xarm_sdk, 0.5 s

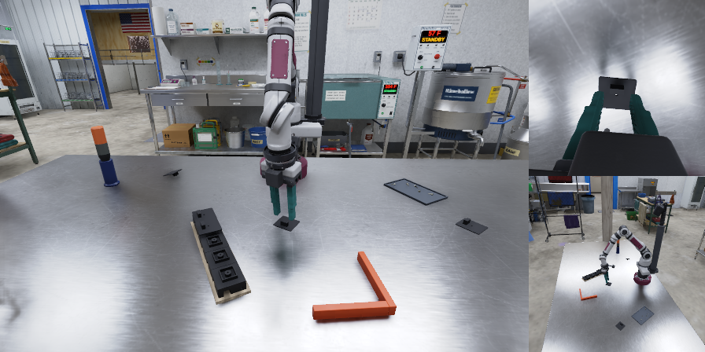R 343 2 800, -14 8 -99, -50 -87 0, 30. Camera 896 -5 1137, -91 -7 -40, -7 100 -1
arm.set_servo_cartesian([342.5, 2.3, 800.0, 179.8, 9.2, -29.7])
arm.set_gripper_position(321)

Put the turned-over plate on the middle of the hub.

arm.set_servo_cartesian([342.4, 2.2, 778.7, 179.9, 9.2, -29.7])
